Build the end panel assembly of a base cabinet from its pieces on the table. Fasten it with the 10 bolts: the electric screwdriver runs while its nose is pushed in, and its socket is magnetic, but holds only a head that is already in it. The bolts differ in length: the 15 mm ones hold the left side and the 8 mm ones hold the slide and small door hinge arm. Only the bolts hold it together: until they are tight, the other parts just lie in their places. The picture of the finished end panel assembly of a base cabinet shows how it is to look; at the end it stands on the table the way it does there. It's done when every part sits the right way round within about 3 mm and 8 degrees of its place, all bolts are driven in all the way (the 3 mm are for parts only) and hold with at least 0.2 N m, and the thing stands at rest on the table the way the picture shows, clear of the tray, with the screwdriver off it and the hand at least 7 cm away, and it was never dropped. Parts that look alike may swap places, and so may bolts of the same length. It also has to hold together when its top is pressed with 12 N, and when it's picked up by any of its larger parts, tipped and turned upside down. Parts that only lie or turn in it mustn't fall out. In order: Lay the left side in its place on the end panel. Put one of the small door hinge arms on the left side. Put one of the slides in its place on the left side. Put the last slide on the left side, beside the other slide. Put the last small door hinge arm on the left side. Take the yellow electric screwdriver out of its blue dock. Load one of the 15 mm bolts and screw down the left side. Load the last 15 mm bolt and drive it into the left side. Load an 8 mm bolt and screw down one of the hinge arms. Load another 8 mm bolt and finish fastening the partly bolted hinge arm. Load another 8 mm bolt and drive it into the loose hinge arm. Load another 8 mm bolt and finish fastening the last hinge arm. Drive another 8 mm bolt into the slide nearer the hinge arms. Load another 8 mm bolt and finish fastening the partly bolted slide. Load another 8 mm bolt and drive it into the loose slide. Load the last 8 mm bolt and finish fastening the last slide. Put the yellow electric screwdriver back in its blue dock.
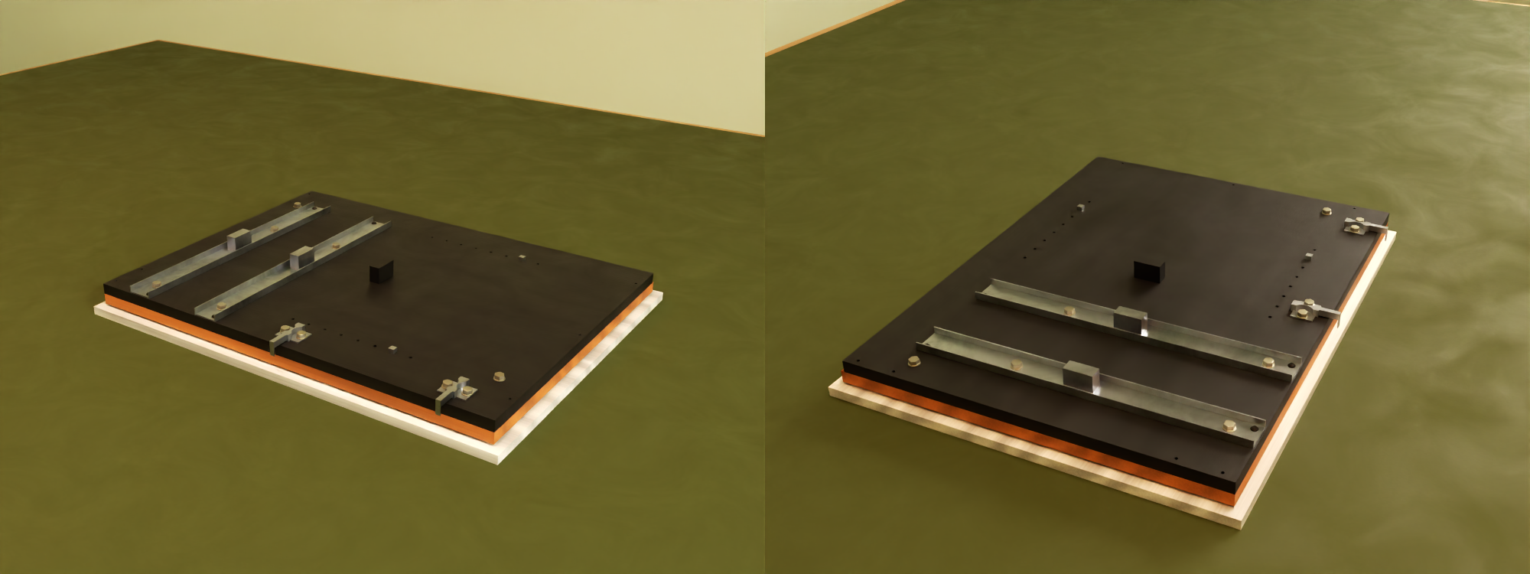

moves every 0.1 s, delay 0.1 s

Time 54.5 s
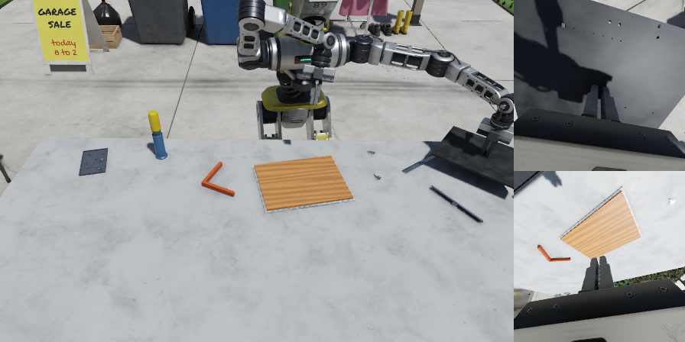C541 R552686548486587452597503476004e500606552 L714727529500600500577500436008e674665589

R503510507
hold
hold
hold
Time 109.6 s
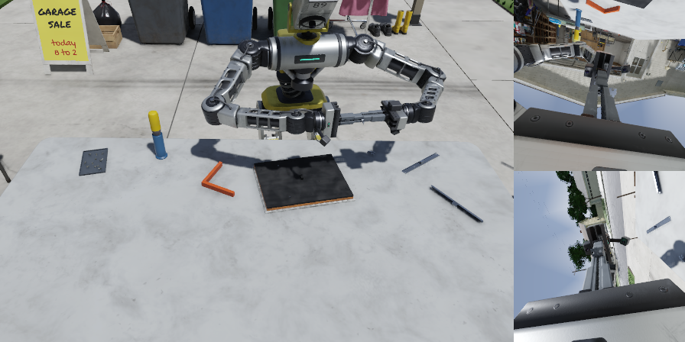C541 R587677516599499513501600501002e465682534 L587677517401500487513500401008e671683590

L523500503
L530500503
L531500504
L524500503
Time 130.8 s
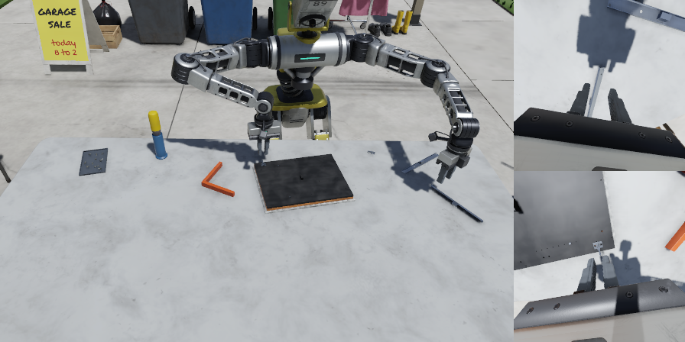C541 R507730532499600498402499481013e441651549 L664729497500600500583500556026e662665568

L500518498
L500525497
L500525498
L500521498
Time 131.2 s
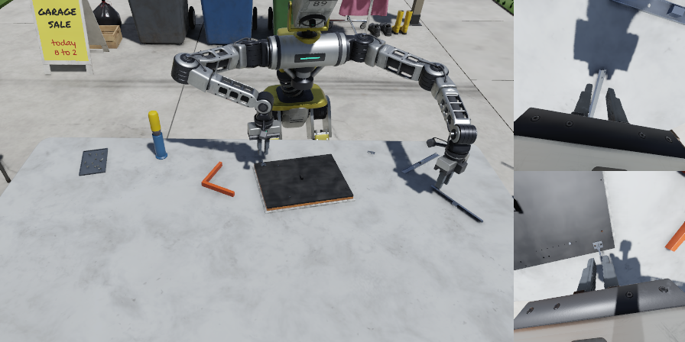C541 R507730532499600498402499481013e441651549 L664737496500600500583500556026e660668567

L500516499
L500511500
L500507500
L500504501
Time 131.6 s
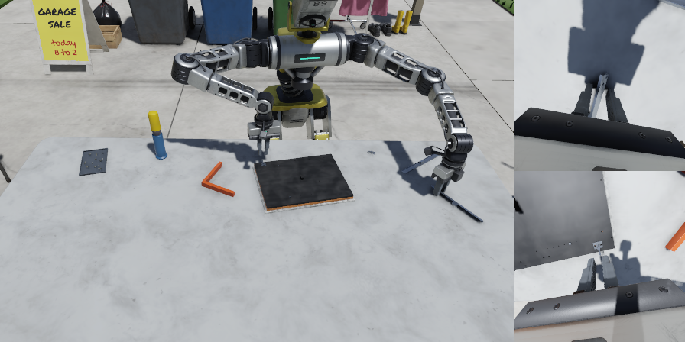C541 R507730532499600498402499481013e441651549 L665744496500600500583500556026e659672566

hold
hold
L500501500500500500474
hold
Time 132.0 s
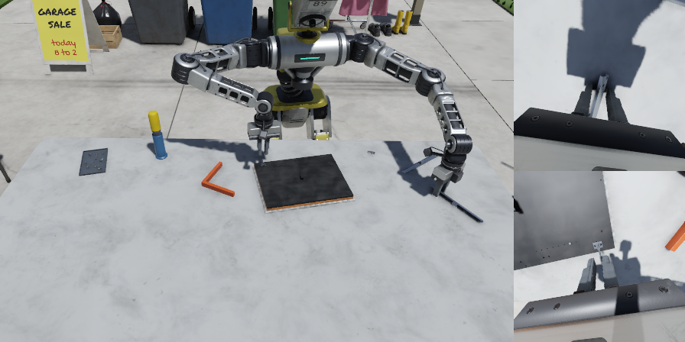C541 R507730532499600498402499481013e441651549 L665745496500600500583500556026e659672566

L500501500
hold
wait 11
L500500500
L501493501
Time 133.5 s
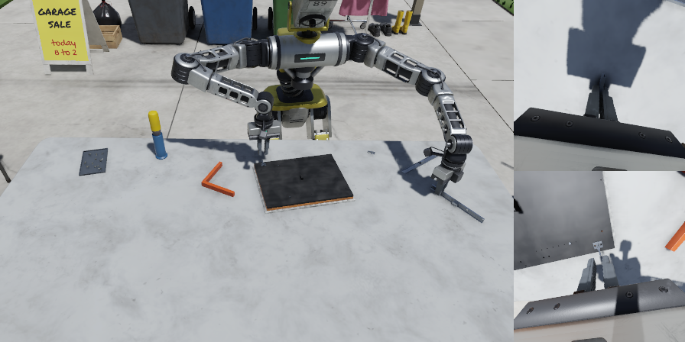C541 R507730532499600498402499481013e441651549 L665745496500600499583500556004e659672566

L501484501
L500475501
L500470500
L500475500
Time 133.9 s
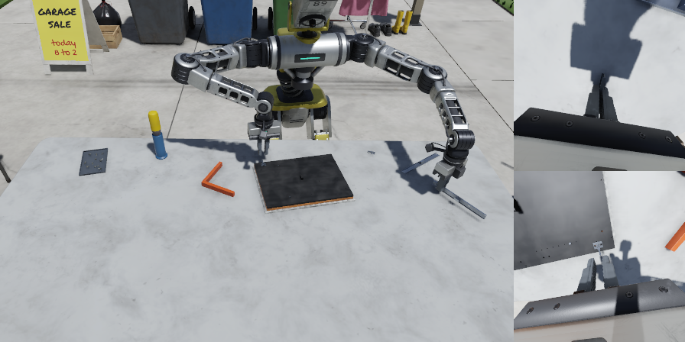C541 R507730532499600498402499481013e441651549 L665739496500600500583500556004e660669567

L500485500
L500493500
hold
hold
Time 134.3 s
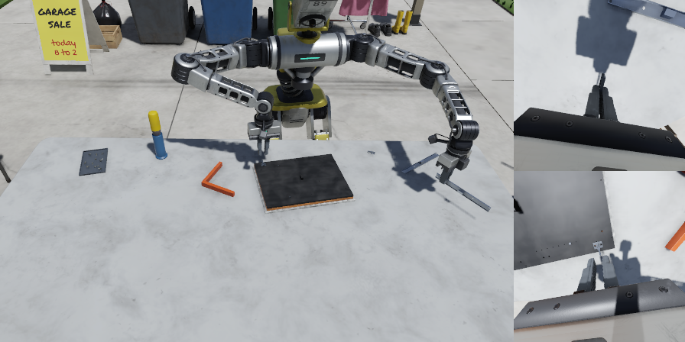C541 R507730532499600498402499481013e441651549 L665731496500600500583500556004e661666568

hold
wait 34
R501499500 L500499500500501500500
R503497499500501499500 L497498502501501501500
R509493498499502497504 L492496505501503502500
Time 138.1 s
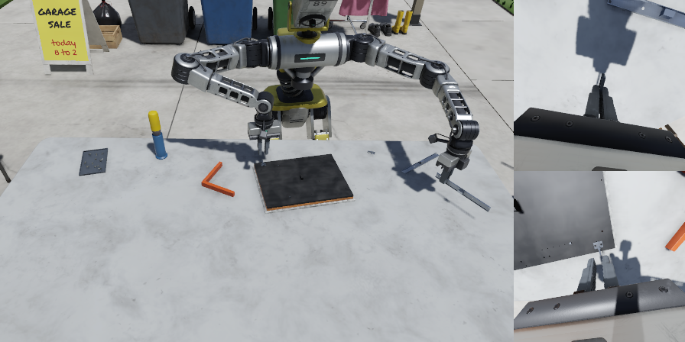C541 R507729532500600498402499481013e441651548 L665731496500600500584500555004e661666568

R521485498498505492500e503493498 L482492511501507505500
R534477498498508488497 L472488518502510509500
R543471498497510485500 L463484523502513512500
R548470497497510483500 L457483526502515514500
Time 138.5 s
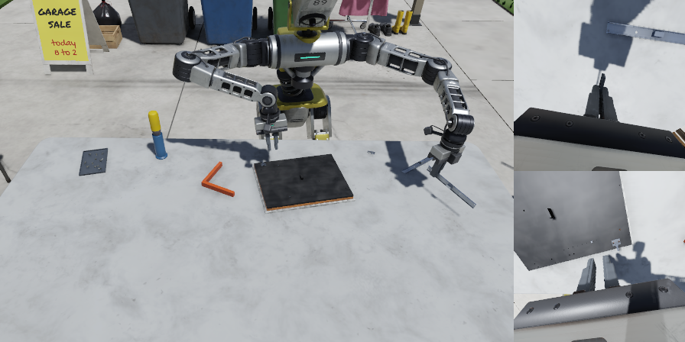C541 R519721531513599495401512490014e442648547 L655727502490599503589508545004e664664571

R550472497498510482500e514492490 L455483528502516515500
R549475496499510482500 L455485529502515515500
R547477496500510482500 L455489529501514515500
R546479497500510482500 L455491528499514515500
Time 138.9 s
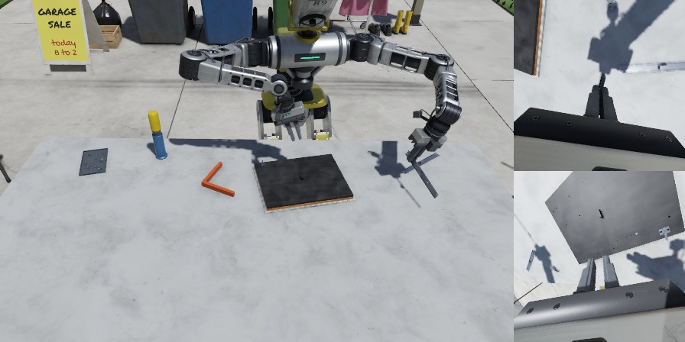C541 R540709530537592488408538505014e448645543 L635720514470595509593527524004e669664578

R548480498500510481500e517500488 L454492528499514515500
R549481499501509480500 L453492529498514516500e504503509
R546486499501508483500 L453492529497514517500
R541493498501506487500 L455491529496514517500
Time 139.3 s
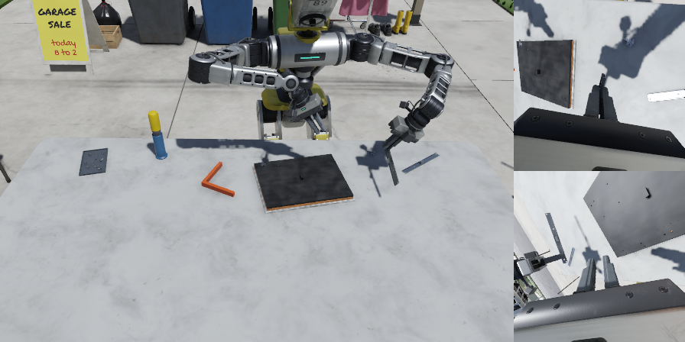C541 R564700529561577482425563519014e459646535 L612716528450585515586551500004e672666585

R534504496501503492500 L456494528496513517500
R526511495500501496500 L457496526496511516500
R519515496e519510492 L462498524496509513500
R514514497 L470499520497506509500e501505501
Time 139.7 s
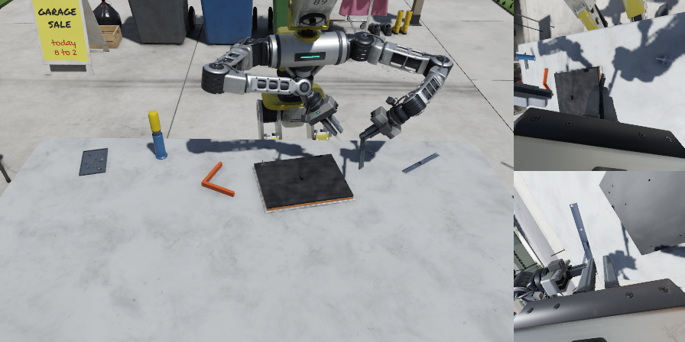C541 R576704528566573480431569522014e469651530 L594714540435574520571568482004e672671587

R508508498 L481500513499503505500
R503503499 L490500506499501502500
R501502499 L496501503
hold
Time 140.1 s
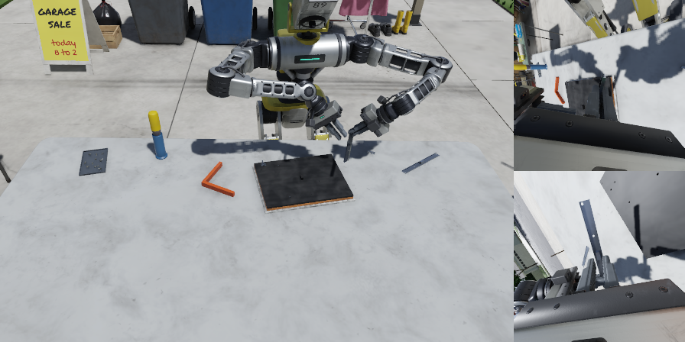C541 R578707527566573480431569522014e472653529 L588714543433571521568571479004e672671587

R500500500
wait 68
R501501500
R503502500
R507505500
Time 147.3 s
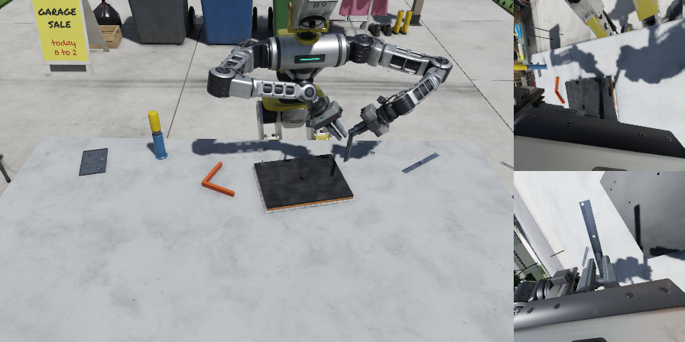C541 R579707527566573480431569522014e472653529 L588714543433571521568571479004e672671587

R510508499
R511509498
R509508497
R506506498
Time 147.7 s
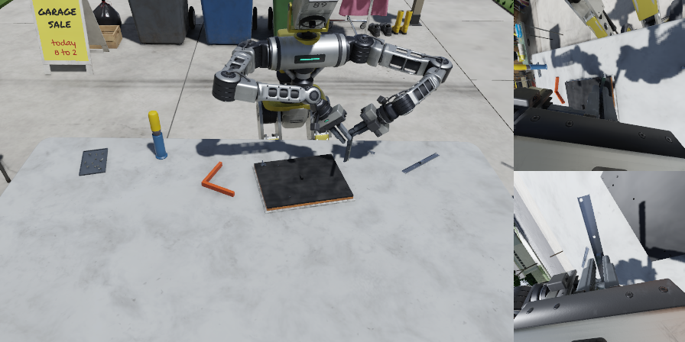C541 R583710527566573480431569522014e476656528 L588714543433571521568571479004e672671587

R503504499
R501503500
hold
hold
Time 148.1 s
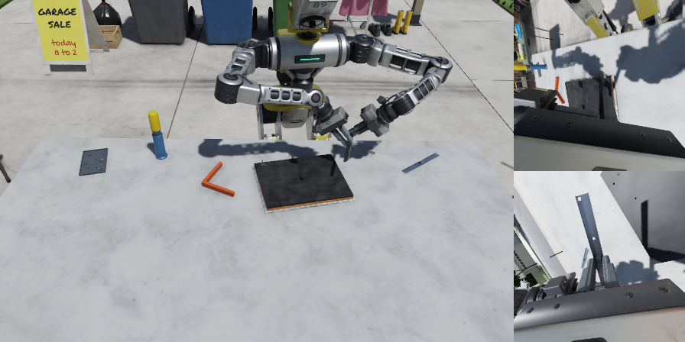C541 R584712526566573480431569522014e478657527 L588714543433571521568571479004e672671587

R500499500500500500486
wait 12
L500500500500500500524
hold
hold
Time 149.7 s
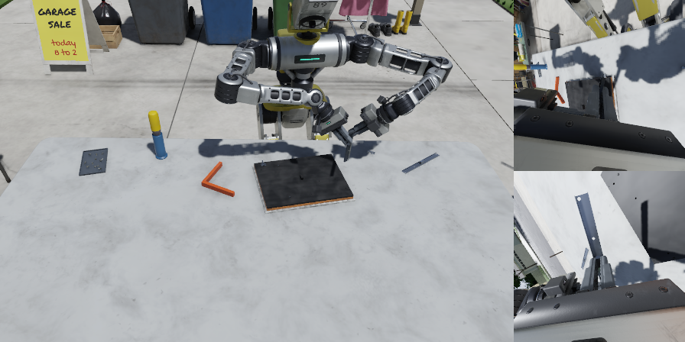C541 R584712526566573480431569522007e478657527 L588714543432571521568571479004e672671587

hold
hold
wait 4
L501499500
L502498499
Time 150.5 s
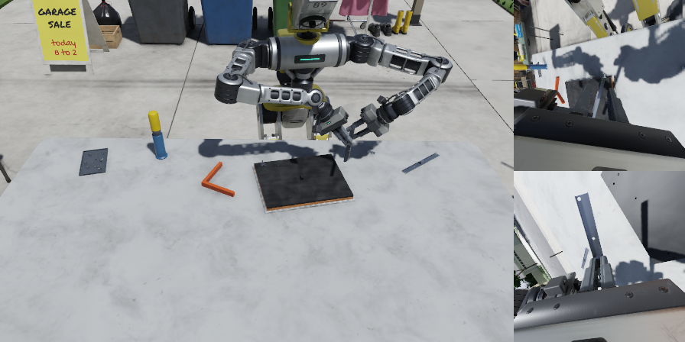C541 R584712526566573480431569522007e478657527 L588714543432571521568571479028e672671587

L506494497
L511488495
L516482494
L520477493
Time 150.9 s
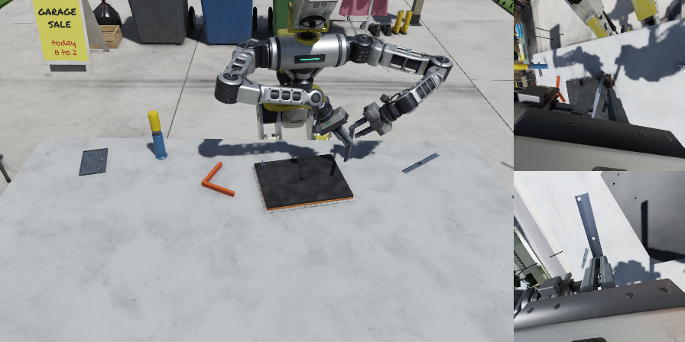C541 R584712526566573480431569522007e478657527 L592710542432571520568571479028e673669588

L520478494
L515484496
L508492498
L503497499
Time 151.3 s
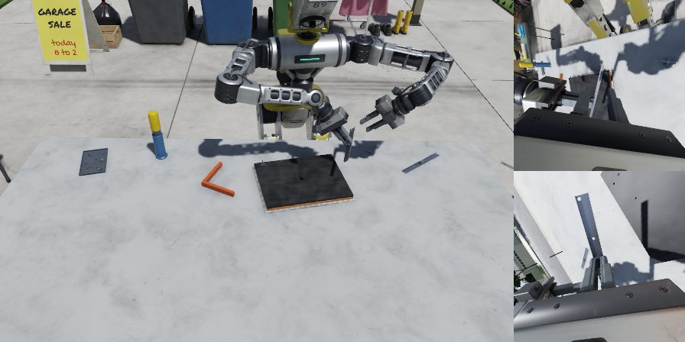C541 R584712526566573480431569522007e478657527 L599703540432571520568571479028e674667590

hold
hold
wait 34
L501500500
R497501499500499502500 L505501500499501499500
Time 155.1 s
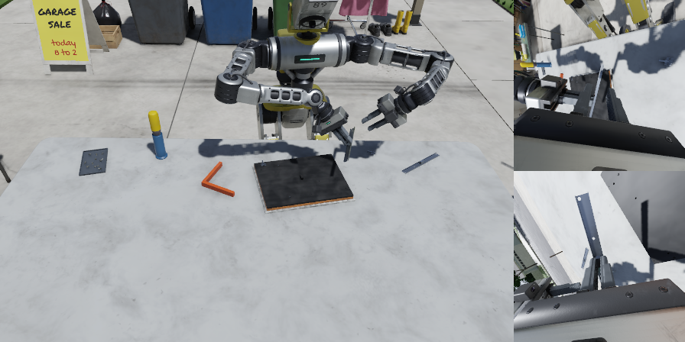C541 R584712526566573480431569522007e478657527 L600702539432571521568571479028e674667590

R493503498500498506500 L512502499497503497500
R485508493499494513500e505478501 L527504498491507492500
R477513488498490521500 L541508498487511487500
R468517487499486528500 L550513499485514484500
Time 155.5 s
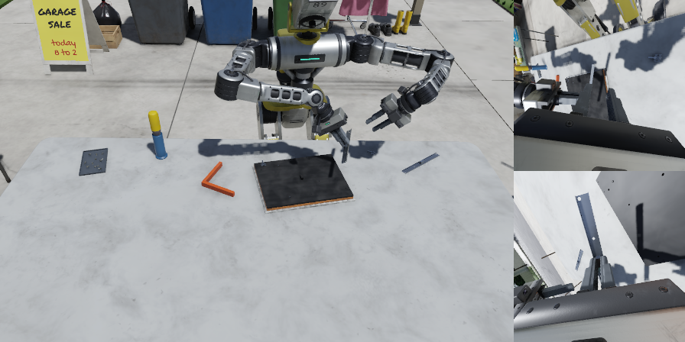C541 R581714525559579483423561518007e479652527 L606703539438576519570565471028e675665592

R462520488501483531500 L554518499485516483500
R462521488502482530500 L555520498486516483500
R464523487504482527500 L554521497487516483500
R471525488504486522500 L554524497489517482500
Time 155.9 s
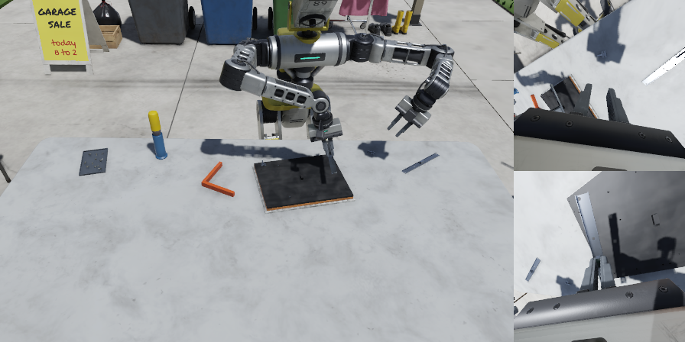C541 R564723518518598494402518493007e486646527 L632711538466593510573533440028e677664601

R478525491503490515500 L555527496490517481500
R488521496501495508500 L554529496492516482500
R496516499500498503500 L548528497494514485500
R501509500 L533520498496509491500
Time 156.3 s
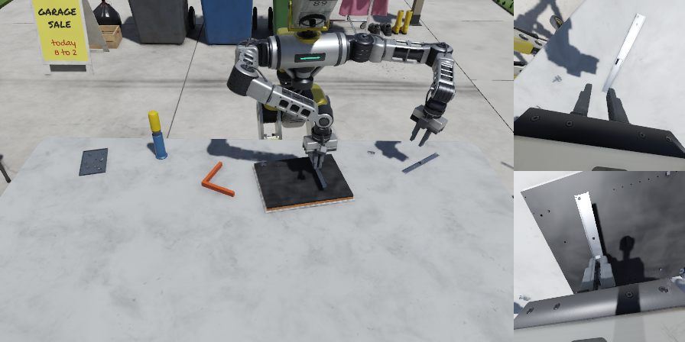C541 R556732515500600500402500482007e490650526 L653721537491600503562508422028e678664605

R501504500 L517511500498504496500
L507504500
R500501500
hold
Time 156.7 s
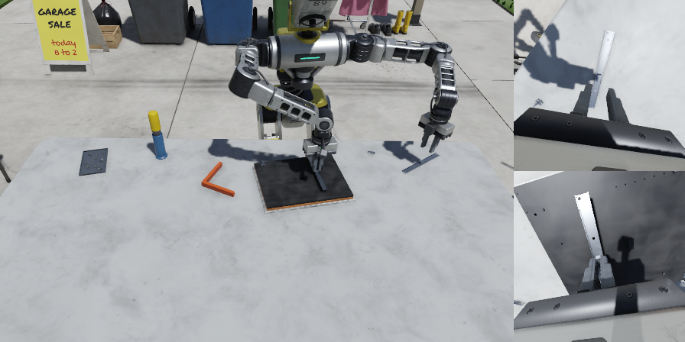C541 R556735515499600499402499481007e491651526 L663727537500600500555500417028e678665607

hold
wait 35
R500501500
R500503499
R500505499
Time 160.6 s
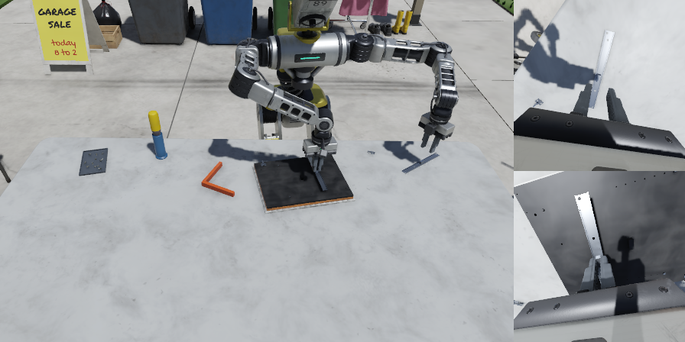C541 R556735515499600499402499481007e491652526 L663727537500600500555500417028e678665607

R500506500
R500505500
R500504499
R501503500
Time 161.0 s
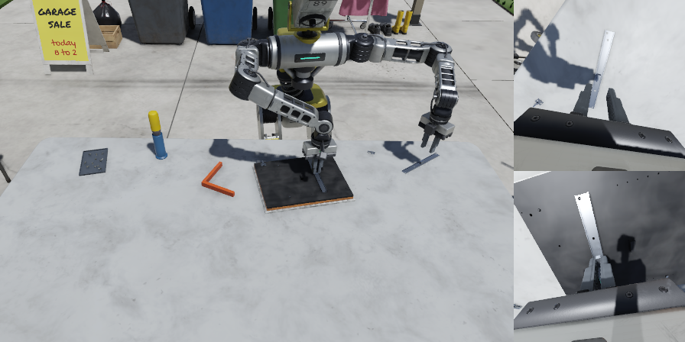C541 R556738515499600500402499481007e491653526 L663727537500600500555500417028e678665607

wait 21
R501501500
R501500500
R501499500500500500515
R501499500500500500507
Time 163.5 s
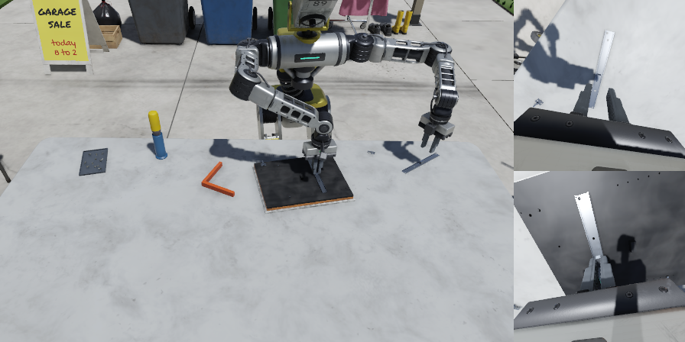C541 R556738515499600500402499481007e492653526 L663727537500600500555500417028e678665607

hold
hold
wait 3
R500498500
R500493500500500500510
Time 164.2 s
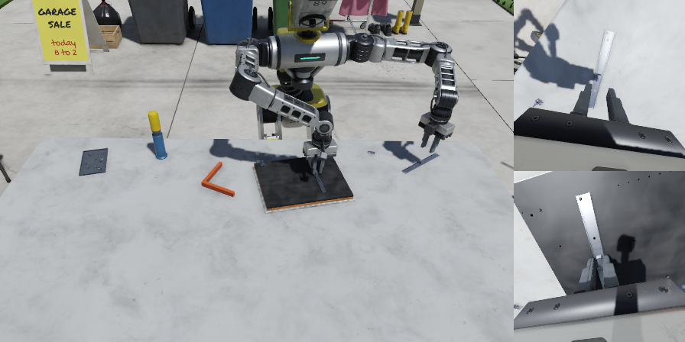C541 R556737515499600500402499481014e492653526 L663727537500600500555500417028e678665607

R499484500
R498477500
R499479500
R501485500
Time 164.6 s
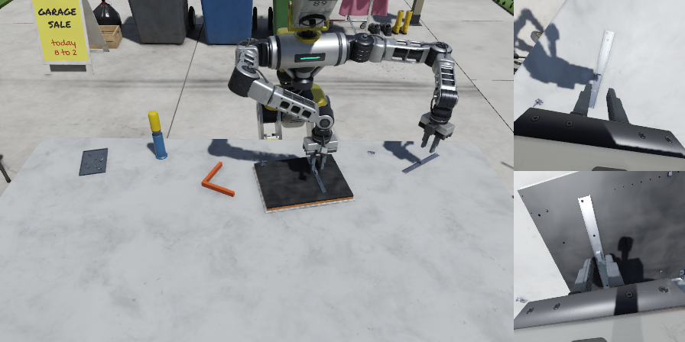C541 R556731515499600499402499481024e490650526 L663727537500600500555500417028e678665607

R501493501
hold
R500500500
hold
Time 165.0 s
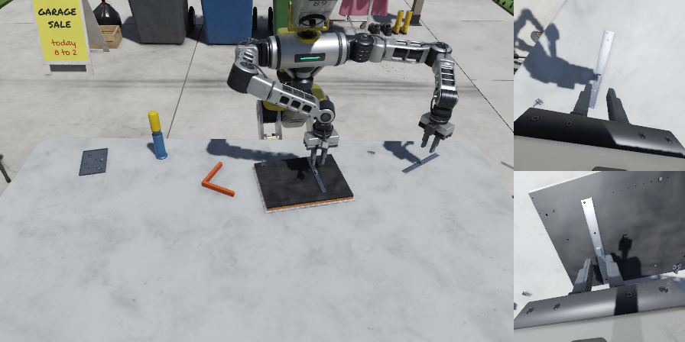C541 R556727515499600500402499481024e490647527 L663727537500600500555500417028e678665607

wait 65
L500501500500500500490
L500505500
L500511501
L499519501
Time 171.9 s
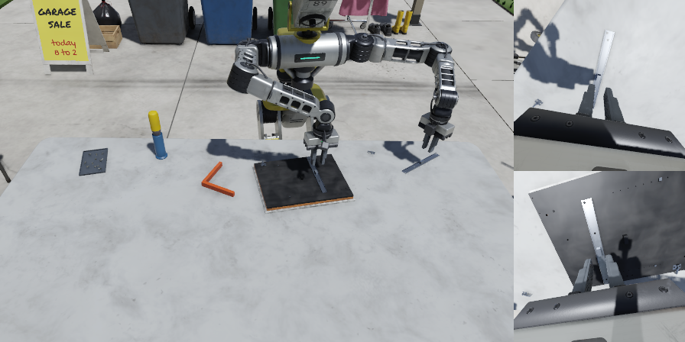C541 R556727515499600500402499481024e490647527 L663728537500600500555500417018e678665607

L498526502500501499500
L498526501
L498522500
L499516501
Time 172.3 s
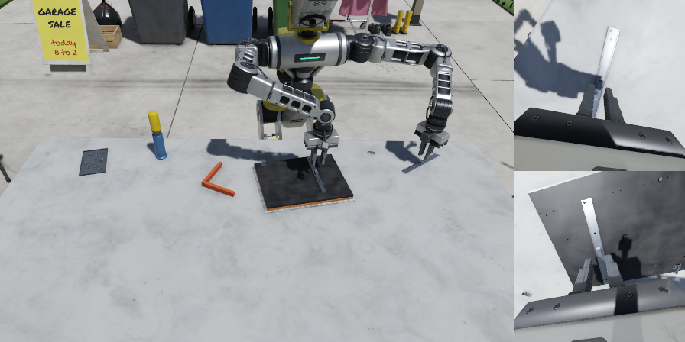C541 R556727515499600500402499481024e490647527 L662738537500600500554500416018e678667606

L500511501
L500507500
L500504500
hold
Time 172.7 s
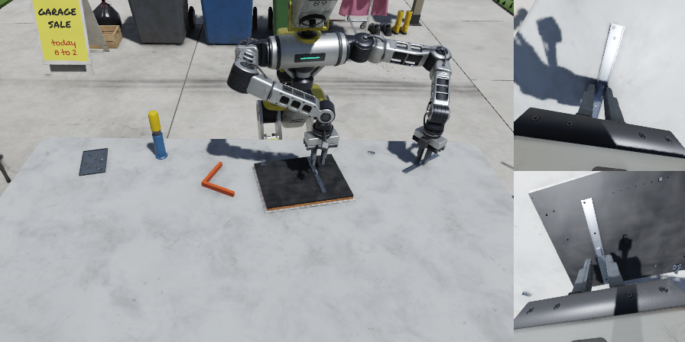C541 R556727515499600500402499481024e490647527 L662744538501600500555500416018e677669605

L500500500500500501482
hold
L500501500500500500500
hold
